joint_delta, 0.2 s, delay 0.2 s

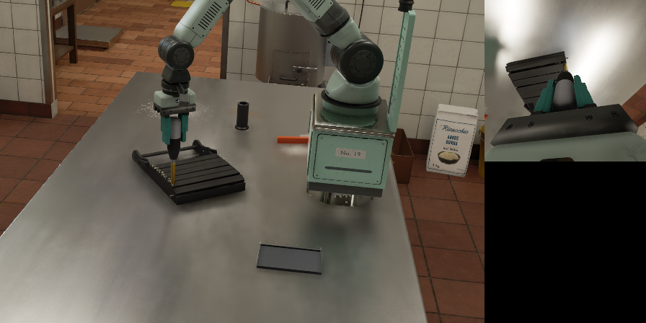R joints -14 39 11 104 -11 37 86, 448 155 181, 0 0 -100, 81 59 1, 34. Camera 143 1740 874, 7 -90 -42, -99 -11 6

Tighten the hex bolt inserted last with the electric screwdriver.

R500499500500500501500466
